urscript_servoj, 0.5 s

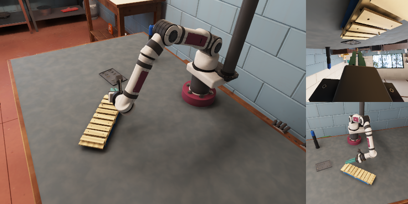R joints -9 61 87 -89 96 -48, 400 -146 89, -18 -90 -40, 95 -27 17, 6. Camera 667 580 685, -42 -63 -66, -85 53 4
servoj([-0.1601, 1.0646, 1.5230, -1.5604, 1.6750, -0.8394])
rq_move(236)

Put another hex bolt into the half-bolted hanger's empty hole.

servoj([-0.3539, 1.2877, 1.4252, -1.8344, 1.9247, -1.0569])
rq_move(255)
